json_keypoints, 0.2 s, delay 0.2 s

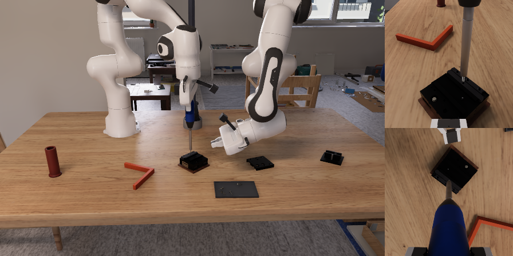R 411 -24 255, -3 3 -100, 98 -18 -3, 35. L 427 70 101, 0 -94 -33, -100 0 0, 0. Camera 1541 -49 631, -92 3 -38, 3 100 0
{"right": {"points": [413.9, -28.3, 375.0, 383.7, -19.6, 256.0, 437.4, -29.3, 254.2]}, "left": {"points": [426.8, 183.7, 140.3, 416.8, 70.4, 100.6, 436.8, 70.4, 100.7]}}

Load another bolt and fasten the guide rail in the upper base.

{"right": {"points": [413.3, -30.0, 372.9, 400.0, -24.4, 253.4, 419.7, -28.0, 252.7]}, "left": {"points": [426.8, 183.8, 140.3, 416.6, 70.5, 100.7, 436.9, 70.5, 100.7]}}
